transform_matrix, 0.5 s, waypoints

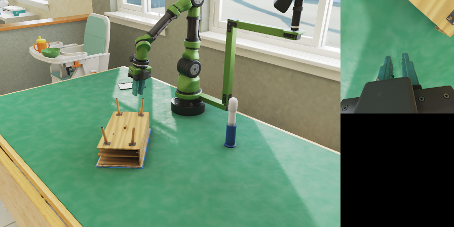R 250 -73 132, 11 -8 -99, 99 2 11, 20. Camera 1105 1139 717, -59 -68 -42, -76 66 0
matrix: -0.012 0.994 0.109 0.250 0.996 0.021 -0.082 -0.073 -0.084 0.107 -0.991 0.132; gripper: 0.020

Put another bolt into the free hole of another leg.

matrix: 0.670 0.723 0.166 0.216 0.742 -0.658 -0.131 -0.189 0.014 0.211 -0.977 0.121
